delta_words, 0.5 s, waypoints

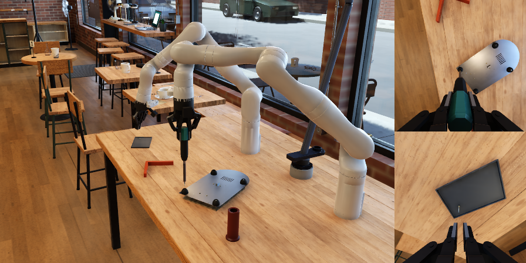R -318 727 2055, -23 97 9, -42 -1 -91, 10. L -49 539 1420, 0 100 0, 94 0 33, 27. Camera 1576, 0 35 94, 100 0 0

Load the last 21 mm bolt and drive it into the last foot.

R left 3 down 20 away 3 tipaway 1 tipleft 1 L up 1 close 10
